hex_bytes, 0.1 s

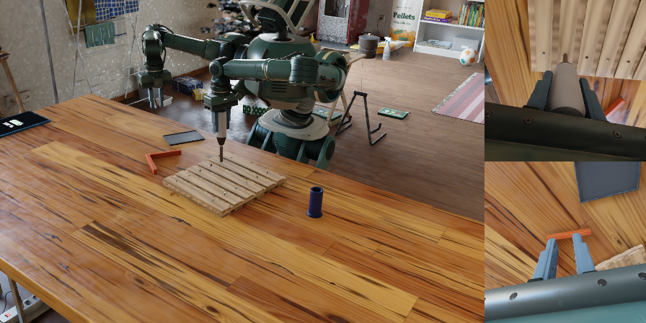R -301 648 1720, 1 100 0, 90 -1 43, 23. L -59 671 1576, 1 100 -1, -78 0 -63, 37. Base. Camera 1592, 1 45 89, 100 -2 0

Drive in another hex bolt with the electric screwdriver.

800800800800800800CA6800800800800800800FF2800800800
